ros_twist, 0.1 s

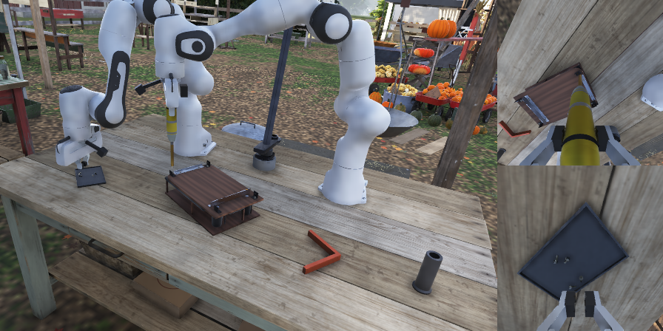R 506 -517 59, 0 0 -100, 98 20 0, 10. L 404 -181 312, 0 1 -100, -75 -66 -1, 34. Camera 1263 511 648, -82 -38 -43, -45 89 8

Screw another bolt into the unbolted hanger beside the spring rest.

right_twist: {linear: {x: 0.006, y: 0.002, z: -0.050}, angular: {x: 0.00, y: 0.00, z: 0.00}}
right_gripper: {position: 0.010}
left_twist: {linear: {x: -0.003, y: 0.002, z: -0.029}, angular: {x: 0.00, y: 0.00, z: 0.00}}
left_gripper: {position: 0.000}
